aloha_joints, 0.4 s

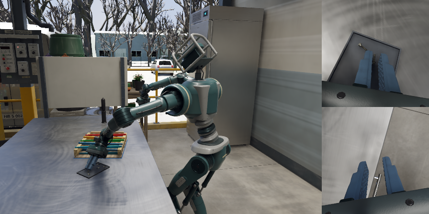R joints 103 21 -118 71 -91 63 65, 637 -156 917, 36 -10 -93, -22 -97 1, 24. L joints 61 75 -96 95 -139 93 138, 338 591 787, -17 75 -64, 97 23 0, 12. Torso joints 358. Base. Camera -654 1276 1387, 59 -78 -22, -80 -60 1
[1.071, 1.305, -1.669, 1.666, -2.433, 1.627, 2.404, 0.11, 1.802, 0.363, -2.063, 1.236, -1.588, 1.093, 1.132, 0.22, 0.358, 0.000, 0.000, 0.000]

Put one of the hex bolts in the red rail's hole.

[1.056, 1.293, -1.672, 1.644, -2.433, 1.612, 2.417, 0.11, 1.802, 0.363, -2.063, 1.237, -1.588, 1.093, 1.133, 0.22, 0.358, 0.000, 0.000, 0.000]
